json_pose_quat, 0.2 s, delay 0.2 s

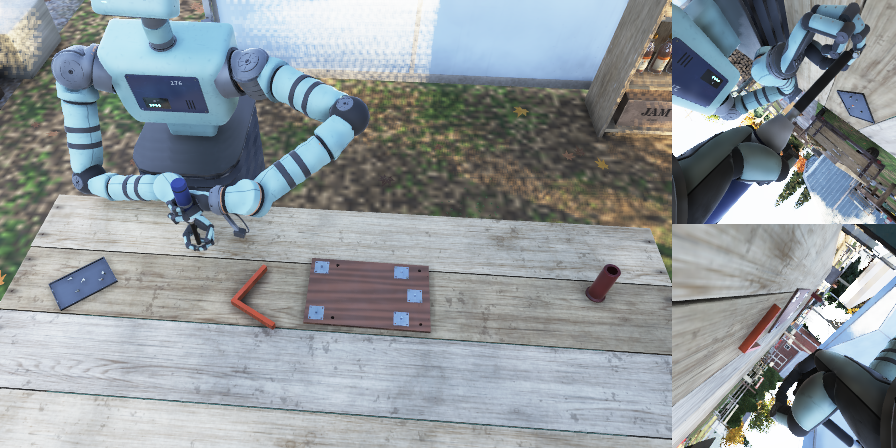R 459 118 868, 98 3 -18, -3 100 0, 0, tips 15 34 90, 16 43 91, 5 36 58. L 483 84 1024, 61 -78 -9, 79 61 11, 0, tips 31 -55 86, 17 -29 60, 4 -28 60. Base. Camera 1201 517 1905, -63 -5 -77, -7 100 0
{"right": {"position": [0.459, 0.118, 0.868], "rotation": [0.642, -0.009, 0.767, 0.010], "gripper": 0.000, "thumb": [0.015, 0.034, 0.090], "index": [0.016, 0.043, 0.091], "middle": [0.005, 0.036, 0.058]}, "left": {"position": [0.483, 0.084, 1.024], "rotation": [0.622, 0.360, 0.645, -0.260], "gripper": 0.000, "thumb": [0.031, -0.055, 0.086], "index": [0.017, -0.029, 0.060], "middle": [0.004, -0.028, 0.060]}, "base": [0.000, 0.000, 0.000]}

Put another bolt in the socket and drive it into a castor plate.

{"right": {"position": [0.458, 0.119, 0.868], "rotation": [0.639, -0.019, 0.767, 0.057], "thumb": [0.015, 0.035, 0.090], "index": [0.016, 0.041, 0.090]}, "left": {"position": [0.479, 0.080, 1.026], "rotation": [0.602, 0.403, 0.620, -0.300], "thumb": [0.029, -0.063, 0.080], "index": [0.018, -0.036, 0.042], "middle": [0.004, -0.037, 0.047]}}
